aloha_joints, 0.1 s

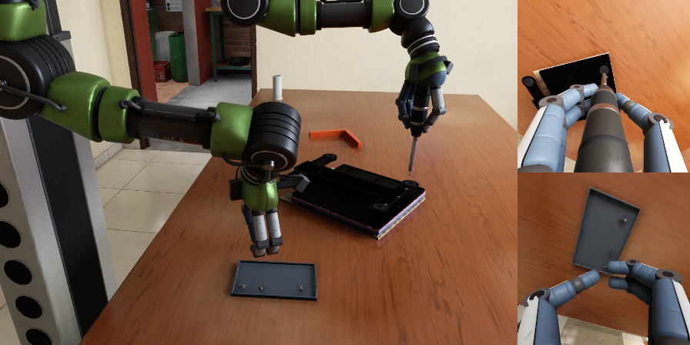R joints -6 -5 87 36 -99 66, 388 -125 81, 0 -1 -100, 50 -87 1, 10, tips 0 -14 130, 12 13 131, -12 13 131. L joints 6 29 63 35 -71 118, 679 226 201, -1 -1 -100, 64 -77 0, 20, tips 0 21 145, 12 -16 146, -12 -15 145. Torso joints 783. Base. Camera 512 -728 511, -18 89 -42, 98 19 -2
[0.112, 0.500, 1.098, 0.616, -1.235, 2.062, 0.15, 0.000, 0.021, 0.145, 0.012, -0.016, 0.146, -0.012, -0.015, 0.145, -0.103, -0.079, 1.517, 0.631, -1.725, 1.159, 0.08, 0.000, -0.014, 0.130, 0.012, 0.013, 0.131, -0.012, 0.013, 0.131, 0.783, 0.000, 0.000, 0.000]

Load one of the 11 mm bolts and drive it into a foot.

[0.114, 0.508, 1.056, 0.623, -1.208, 2.040, 0.04, 0.000, -0.011, 0.129, 0.012, 0.009, 0.134, -0.012, 0.008, 0.134, -0.102, -0.079, 1.516, 0.632, -1.725, 1.159, 0.08, 0.000, -0.014, 0.130, 0.012, 0.013, 0.131, -0.012, 0.013, 0.131, 0.783, 0.000, 0.000, 0.000]
